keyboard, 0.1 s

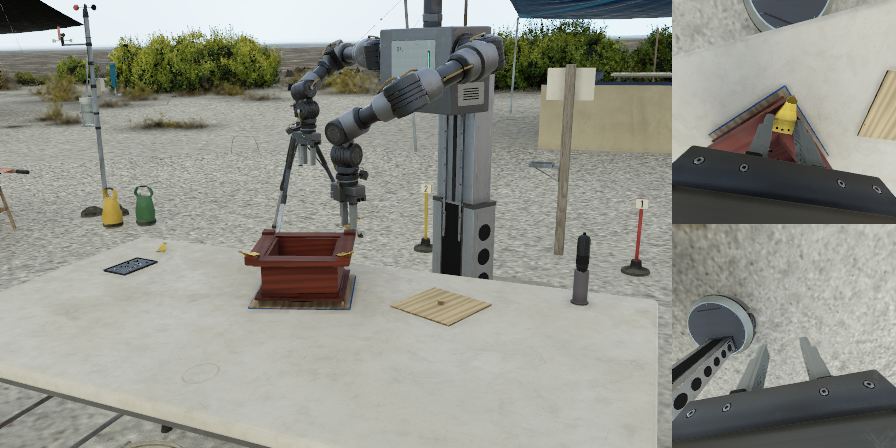R -119 460 2723, 0 100 0, -64 0 77, 43. L 29 523 1978, 2 100 1, 64 0 -77, 28. Base. Camera 698, -1 26 97, 100 2 0

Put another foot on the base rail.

L> f2 x28
